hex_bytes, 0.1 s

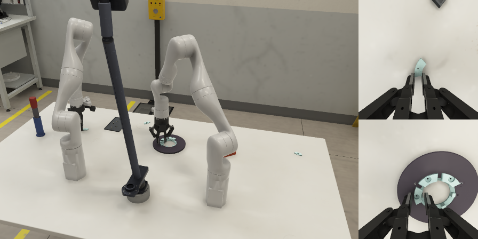R -77 951 1462, -1 100 0, 98 1 18, 26. L -545 961 1597, 1 100 0, 39 0 -92, 15. Camera 991, 1 49 87, 100 -2 0

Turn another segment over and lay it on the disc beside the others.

80A80F76C89A8467FCA5C80E81075D7B884B7C0E47
